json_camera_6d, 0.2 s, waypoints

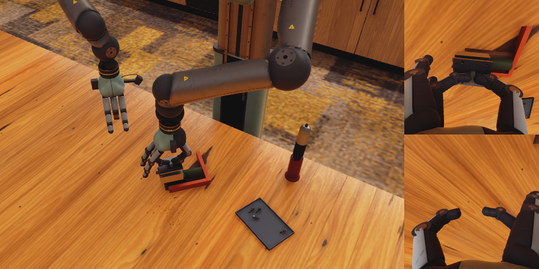R -282 -73 1205, -3 75 66, 27 64 -72, 36, tips 0 -28 129, 23 100 132, 0 26 130, -23 102 129. L -97 89 1119, -6 74 68, 96 -14 23, 2, tips 0 12 129, 23 -78 145, 0 -7 130, -23 -78 145. Base. Camera 1679, 0 -73 -69
{"right": {"position": [-0.282, -0.073, 1.205], "rotation": [0.962, -0.154, 0.225, 0.271, 0.643, -0.717], "gripper": 0.036, "thumb": [0.000, -0.028, 0.129], "index": [0.023, 0.100, 0.132], "middle": [0.000, 0.026, 0.130], "ring": [-0.023, 0.102, 0.129]}, "left": {"position": [-0.097, 0.089, 1.119], "rotation": [-0.266, -0.663, 0.700, 0.962, -0.140, 0.233], "gripper": 0.002, "thumb": [0.000, 0.012, 0.129], "index": [0.023, -0.078, 0.145], "middle": [0.000, -0.007, 0.130], "ring": [-0.023, -0.078, 0.145]}, "base": [0.000, 0.000, 0.000]}

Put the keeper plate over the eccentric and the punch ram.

{"right": {"position": [-0.282, -0.073, 1.205], "rotation": [0.962, -0.153, 0.226, 0.271, 0.643, -0.716], "gripper": 0.037, "thumb": [0.000, -0.028, 0.129], "index": [0.023, 0.103, 0.128], "middle": [0.000, 0.026, 0.130], "ring": [-0.023, 0.102, 0.129]}, "left": {"position": [-0.097, 0.089, 1.120], "rotation": [-0.266, -0.659, 0.704, 0.962, -0.133, 0.239], "gripper": 0.000, "thumb": [0.000, 0.005, 0.124], "index": [0.023, -0.078, 0.145], "middle": [0.000, 0.006, 0.122], "ring": [-0.023, -0.078, 0.145]}, "base": [0.000, 0.000, 0.000]}
